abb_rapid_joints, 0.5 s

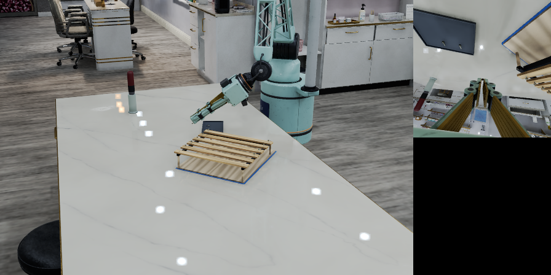R joints -56 41 126 -98 51 -18, 630 437 92, 78 -22 -59, 25 97 -2, 6. Torso joints 7. Base. Camera 1115 2313 786, -25 -89 -38, -96 28 -1
MoveAbsJ [-56.5,40.7,125.8,-97.6,51.0,-18.3], vmax, fine, tool0;
g_MoveTo 5.8;
Set_torso [7.5];
Set_base [0.0,0.0,0.0];

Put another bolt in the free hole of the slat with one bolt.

MoveAbsJ [-54.4,37.0,112.2,-75.1,35.6,-53.6], vmax, fine, tool0;
g_MoveTo 5.7;
